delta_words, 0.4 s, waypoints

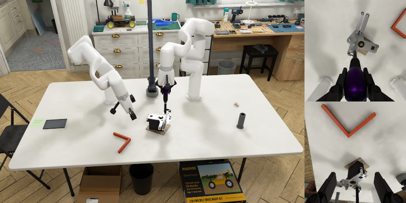R -146 983 1270, 26 96 12, -41 -1 91, 80. L 71 885 1378, -1 100 -2, -100 -1 -7, 35. Camera 1938, -1 58 82, 100 2 0

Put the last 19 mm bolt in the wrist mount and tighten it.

R right 0 L right 1 down 7 away 1 tipaway 0 close 35
